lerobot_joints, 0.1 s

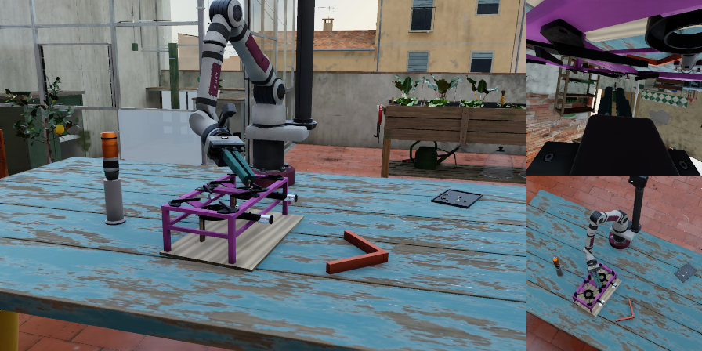R joints 16 42 123 92 72 -9, 471 73 137, 65 66 -38, -73 68 -7, 6. Camera 1343 339 364, -94 -25 -24, -26 97 1
{"j1.pos": 15.6, "j2.pos": 42.3, "j3.pos": 122.7, "j4.pos": 92.2, "j5.pos": 72.1, "j6.pos": -9.1, "grip.pos": 7}

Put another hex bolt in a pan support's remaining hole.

{"j1.pos": 13.9, "j2.pos": 43.0, "j3.pos": 121.0, "j4.pos": 93.8, "j5.pos": 71.1, "j6.pos": -8.0, "grip.pos": 0}
